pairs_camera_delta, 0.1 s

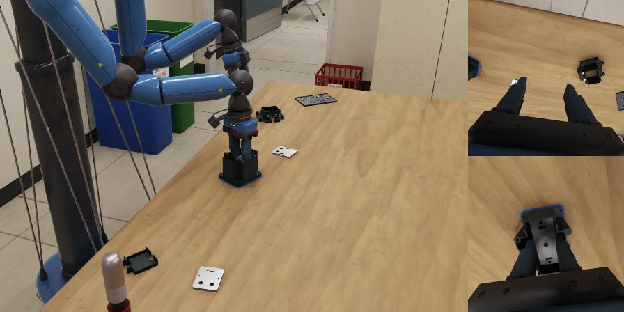R 18 1 1450, 1 89 46, -69 -32 65, 35. L 30 -236 1679, 26 90 35, 39 -43 81, 66. Base. Camera 737, -2 -89 -46

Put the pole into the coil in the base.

R: position x=+0 y=+1 z=+0 rotation rx=+0.0 ry=+0.0 rz=+0.1 grip=-35 | L: position x=+0 y=+0 z=+0 | base forward=+0 left=+0 turn_left=+0.0
